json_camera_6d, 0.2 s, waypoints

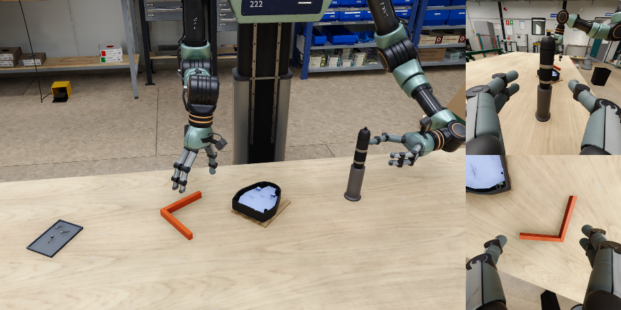R -95 58 1068, -10 91 39, -57 27 -77, 120, tips 0 -69 146, 12 68 146, -12 68 146. L 413 -14 1119, -95 17 -27, -31 -50 81, 80, tips 0 49 145, 12 -47 147, -12 -48 147. Base. Camera 720, 0 -85 -52
{"right": {"position": [-0.095, 0.058, 1.068], "rotation": [0.812, 0.303, -0.498, -0.574, 0.269, -0.773], "gripper": 0.120, "thumb": [0.000, -0.069, 0.146], "index": [0.012, 0.068, 0.146], "middle": [-0.012, 0.068, 0.146]}, "left": {"position": [0.413, -0.014, 1.119], "rotation": [-0.002, -0.852, -0.524, -0.313, -0.497, 0.809], "gripper": 0.080, "thumb": [0.000, 0.049, 0.145], "index": [0.012, -0.047, 0.147], "middle": [-0.012, -0.048, 0.147]}, "base": [0.000, 0.000, 0.000]}

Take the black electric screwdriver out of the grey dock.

{"right": {"position": [-0.095, 0.058, 1.068], "rotation": [0.812, 0.303, -0.498, -0.574, 0.270, -0.773], "gripper": 0.120, "thumb": [0.000, -0.069, 0.145], "index": [0.012, 0.068, 0.146], "middle": [-0.012, 0.068, 0.146]}, "left": {"position": [0.410, -0.013, 1.119], "rotation": [-0.001, -0.852, -0.524, -0.313, -0.497, 0.809], "gripper": 0.070, "thumb": [0.000, 0.040, 0.145], "index": [0.012, -0.040, 0.147], "middle": [-0.012, -0.041, 0.147]}, "base": [0.000, 0.000, 0.000]}
